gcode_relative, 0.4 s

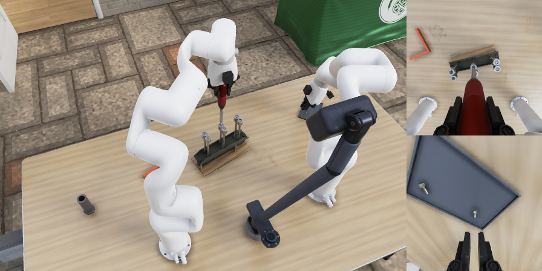R 466 -489 69, 6 26 -96, -97 22 0, 11. L 400 -1 411, -1 -1 -100, 0 -100 1, 34. Camera -383 346 1256, 57 -19 -80, -35 -94 -2

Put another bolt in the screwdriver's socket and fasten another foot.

T1 G91 G1 X-0.5 Y-2.9 Z-7.9 A0.1 B0.1 C-0.3 S11.0
T2 G91 G1 X0.0 Y0.0 Z0.0 A0.0 B0.0 C0.0 S0.0
